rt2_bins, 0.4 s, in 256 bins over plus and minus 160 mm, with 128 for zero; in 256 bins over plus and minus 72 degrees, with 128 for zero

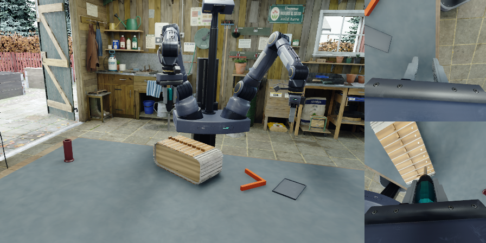R 452 -300 337, 0 0 -100, 36 -93 0, 31. L 453 301 250, -1 0 -100, -88 47 1, 30. Base. Camera 1592 -383 567, -95 12 -28, 12 99 3

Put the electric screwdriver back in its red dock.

0 128 126 128 128 128 128 255 128 126 129 128 128 128 186 113 55 143
